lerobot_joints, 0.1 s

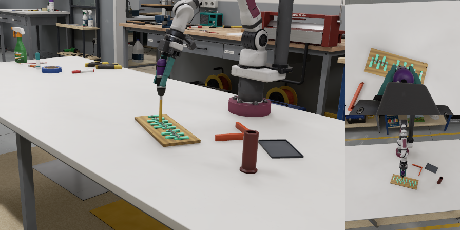R joints 4 20 111 -14 33 3, 443 -39 928, 34 -7 -94, -17 -99 1, 32. Camera 1346 1030 1213, -64 -71 -27, -75 66 2
{"j1.pos": 3.6, "j2.pos": 20.4, "j3.pos": 111.4, "j4.pos": -14.2, "j5.pos": 32.8, "j6.pos": 2.6, "grip.pos": 40}

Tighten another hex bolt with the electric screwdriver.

{"j1.pos": 3.9, "j2.pos": 20.5, "j3.pos": 111.0, "j4.pos": -12.6, "j5.pos": 33.7, "j6.pos": 0.7, "grip.pos": 33}
